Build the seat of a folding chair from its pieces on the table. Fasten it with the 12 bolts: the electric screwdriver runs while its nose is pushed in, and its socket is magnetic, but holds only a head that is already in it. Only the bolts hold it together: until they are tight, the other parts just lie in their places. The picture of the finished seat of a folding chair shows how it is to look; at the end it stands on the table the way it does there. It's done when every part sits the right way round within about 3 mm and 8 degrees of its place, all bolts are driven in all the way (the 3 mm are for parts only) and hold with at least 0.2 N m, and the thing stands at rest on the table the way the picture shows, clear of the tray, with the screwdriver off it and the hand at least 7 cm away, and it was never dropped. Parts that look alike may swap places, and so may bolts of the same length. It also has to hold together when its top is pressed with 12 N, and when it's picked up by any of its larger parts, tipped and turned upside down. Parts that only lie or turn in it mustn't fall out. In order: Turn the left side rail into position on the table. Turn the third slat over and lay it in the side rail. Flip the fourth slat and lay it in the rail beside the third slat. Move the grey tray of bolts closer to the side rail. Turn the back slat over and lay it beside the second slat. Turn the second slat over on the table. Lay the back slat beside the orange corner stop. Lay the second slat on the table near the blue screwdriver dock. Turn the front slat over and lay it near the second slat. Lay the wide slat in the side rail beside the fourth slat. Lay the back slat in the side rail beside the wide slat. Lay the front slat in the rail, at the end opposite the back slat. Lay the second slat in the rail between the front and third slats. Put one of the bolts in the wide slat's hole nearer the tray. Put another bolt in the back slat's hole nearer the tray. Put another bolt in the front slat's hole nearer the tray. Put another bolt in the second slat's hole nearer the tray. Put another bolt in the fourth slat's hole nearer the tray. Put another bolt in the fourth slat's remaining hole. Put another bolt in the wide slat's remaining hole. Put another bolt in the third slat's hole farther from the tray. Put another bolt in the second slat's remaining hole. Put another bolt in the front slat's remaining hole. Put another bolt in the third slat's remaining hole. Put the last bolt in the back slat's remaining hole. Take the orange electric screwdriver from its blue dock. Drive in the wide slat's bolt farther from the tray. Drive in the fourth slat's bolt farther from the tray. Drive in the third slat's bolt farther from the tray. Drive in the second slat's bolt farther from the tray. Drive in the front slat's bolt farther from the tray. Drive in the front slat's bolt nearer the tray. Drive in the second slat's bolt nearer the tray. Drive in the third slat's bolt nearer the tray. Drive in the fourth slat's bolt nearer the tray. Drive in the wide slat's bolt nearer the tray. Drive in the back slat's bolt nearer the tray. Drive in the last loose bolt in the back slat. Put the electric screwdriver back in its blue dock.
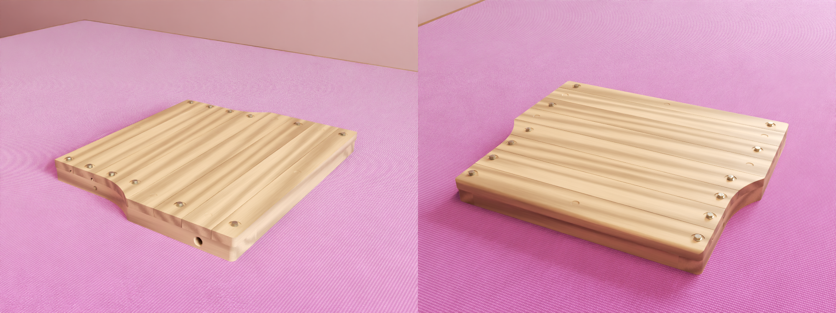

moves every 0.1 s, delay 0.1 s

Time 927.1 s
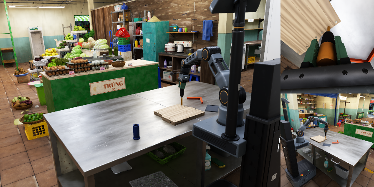C516 R578619689480598497486500599032e612543614

hold
hold
hold
hold
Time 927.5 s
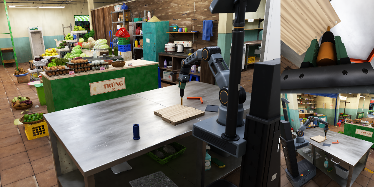C516 R578619689480598497486500599032e612543614

hold
R499506500
hold
R500505501
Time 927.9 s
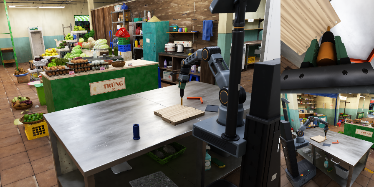C516 R577619689480598497486500599032e612543614

R500505501
hold
hold
hold
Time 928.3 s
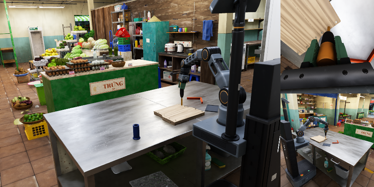C516 R577619689480598497486501599032e612543615

R500505500
hold
R500505500
hold
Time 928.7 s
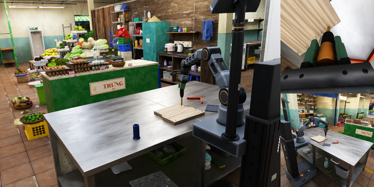C516 R577619689480598497486500599032e612543614

hold
R500505500
hold
hold
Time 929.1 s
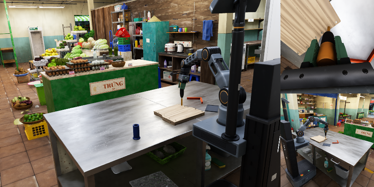C516 R578619689480598497486500599032e612543614

hold
R500506500
hold
hold
